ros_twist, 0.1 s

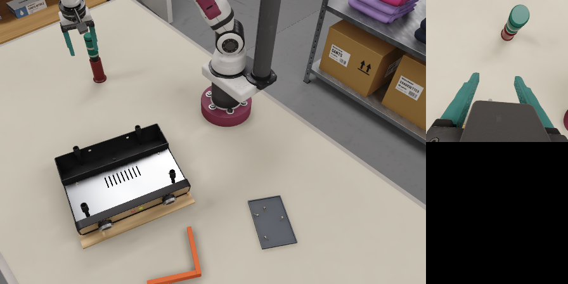R 307 -319 218, -5 -16 -99, -94 33 -1, 60. Camera 692 695 970, -44 -48 -76, -75 66 1

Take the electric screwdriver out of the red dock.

twist: {linear: {x: -0.118, y: -0.192, z: 0.038}, angular: {x: -0.28, y: 0.09, z: -0.03}}
gripper: {position: 0.060}
